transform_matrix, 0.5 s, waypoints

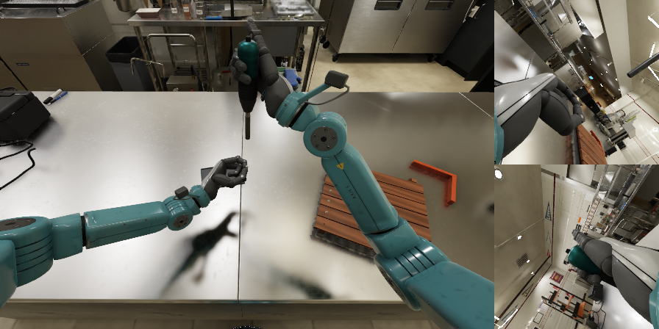R 516 48 451, -9 91 40, 99 10 0, 0, tips 66 96 78, 20 29 79, 5 25 65. L 522 -7 157, 0 -98 18, -100 0 0, 0, tips 18 -41 105, 19 -54 107, 7 -45 62. Base. Head 0 48. Camera 152 1 589, 67 0 -74, 0 -100 0
right matrix: 0.039 0.995 -0.094 0.516 -0.400 0.102 0.911 0.048 0.916 0.002 0.402 0.451; gripper: 0.000; thumb: 0.066 0.096 0.078; index: 0.020 0.029 0.079; middle: 0.005 0.025 0.065
left matrix: 0.003 -1.000 0.000 0.522 0.181 0.001 -0.983 -0.007 0.983 0.003 0.181 0.157; gripper: 0.000; thumb: 0.018 -0.041 0.105; index: 0.019 -0.054 0.107; middle: 0.007 -0.045 0.062
base: 0.000 0.000 0.000
head: -0.001 0.839

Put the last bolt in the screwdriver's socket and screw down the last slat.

right matrix: 0.039 0.995 -0.093 0.516 -0.396 0.101 0.913 0.047 0.917 0.001 0.398 0.451; thumb: 0.065 0.096 0.080; index: 0.021 0.029 0.069; middle: 0.005 0.029 0.060
left matrix: 0.003 -1.000 -0.001 0.522 0.181 0.001 -0.984 -0.008 0.984 0.003 0.181 0.157; thumb: 0.019 -0.046 0.102; index: 0.020 -0.048 0.103; middle: 0.007 -0.044 0.063
base: 0.000 0.095 0.002
